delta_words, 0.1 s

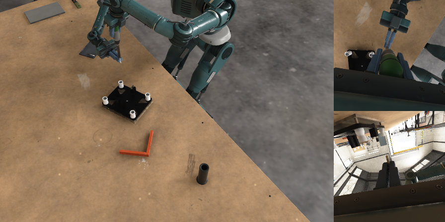R -246 1135 1240, 69 8 -72, 72 0 69, 4. L -244 963 1238, -20 97 17, 65 0 76, 33. Base. Camera 1256, 0 78 62, 100 0 0

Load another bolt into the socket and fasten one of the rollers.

R right 0 open 15 L up 1 tipaway 0 close 32
